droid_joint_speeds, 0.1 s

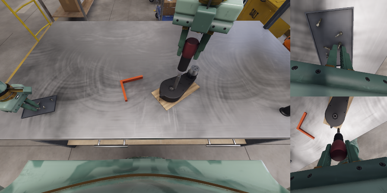R joints 114 33 -78 112 -119 130 55, 422 -118 1078, -1 0 -100, -34 -94 0, 34. L joints 74 86 -90 94 107 -74 115, 393 541 779, 1 -1 -100, -100 6 -1, 10. Torso joints 265. Base. Head 0 60. Camera 164 0 1283, 50 0 -87, 0 -100 0

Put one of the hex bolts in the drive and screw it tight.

[0.00, 0.00, 0.00, -0.01, 0.00, 0.00, 0.00, 0.78, -0.03, -0.04, -0.01, -0.05, -0.02, 0.05, -0.03, 0.91, 0.000, 0.000, 0.000, 0.00, 0.00, 0.00]
